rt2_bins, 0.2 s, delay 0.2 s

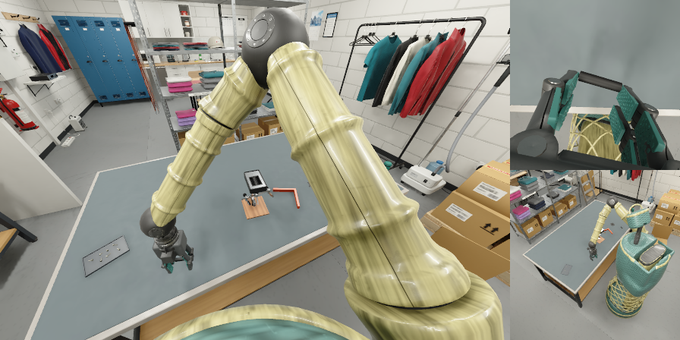R 442 203 86, -4 0 -100, 0 -100 0, 54. Base. Head -9 38. Camera 135 -13 710, 78 -12 -62, -15 -99 0

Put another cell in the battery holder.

0 146 109 154 130 139 98 147 128 128 128 128 128
